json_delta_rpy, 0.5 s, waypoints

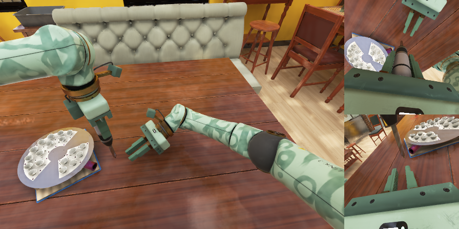R 488 82 811, -40 86 -33, 92 39 -9, 20. L 481 131 960, 0 -1 -100, -84 -54 0, 32. Base. Head -8 46. Camera 177 -11 1302, 69 -10 -72, -14 -99 0

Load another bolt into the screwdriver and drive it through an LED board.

{"right": {"position": {"x": 8.3, "y": -101.8, "z": 5.5}, "rotation": {"roll": -35.0, "pitch": 21.7, "yaw": -28.5}, "grip": 0.51}, "left": {"position": {"x": 15.7, "y": 99.9, "z": 3.0}, "rotation": {"roll": -0.1, "pitch": 0.1, "yaw": 39.3}, "grip": 0.20}}
